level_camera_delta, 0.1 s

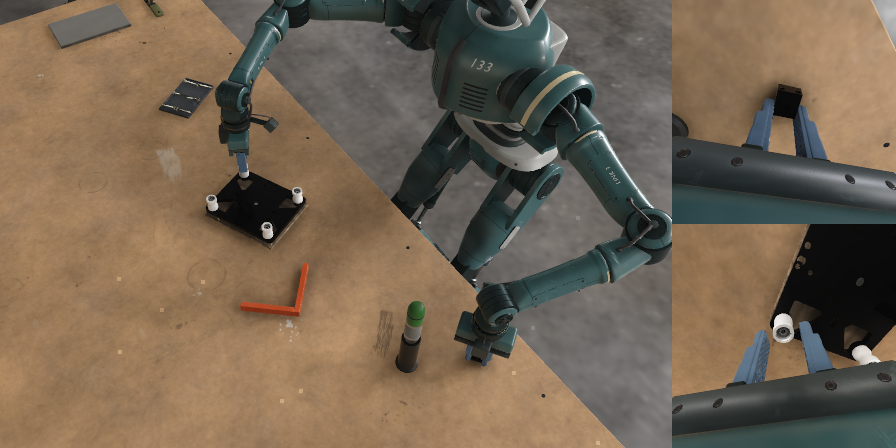R -233 1178 1134, 0 100 -1, 8 -1 -100, 36. L 294 1239 627, 0 100 0, 93 0 -38, 23. Base. Camera 1256, 0 78 62, 100 0 0

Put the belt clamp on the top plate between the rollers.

R509481491496499498500 L500501500500500500491 B500500500
